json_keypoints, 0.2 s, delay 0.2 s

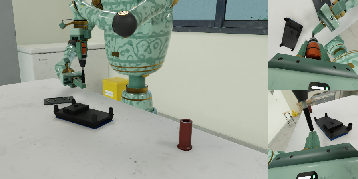R 355 7 98, 1 98 -22, 100 -1 1, 3. L 356 18 243, -1 0 -100, -86 -50 0, 37. Base. Camera 968 1070 395, -64 -72 -25, -75 66 0
{"right": {"points": [354.4, -110.1, 124.3, 344.0, 7.0, 97.8, 366.6, 6.8, 97.9]}, "left": {"points": [356.3, 17.5, 362.8, 331.0, 3.9, 242.9, 380.0, 32.3, 242.7]}, "base": [0.0, 0.0, 0.000]}

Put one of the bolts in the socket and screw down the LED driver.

{"right": {"points": [354.1, -109.7, 129.6, 344.8, 7.5, 103.1, 365.2, 7.3, 103.2]}, "left": {"points": [356.2, 17.6, 363.9, 335.3, 6.4, 244.0, 375.6, 29.8, 243.8]}}
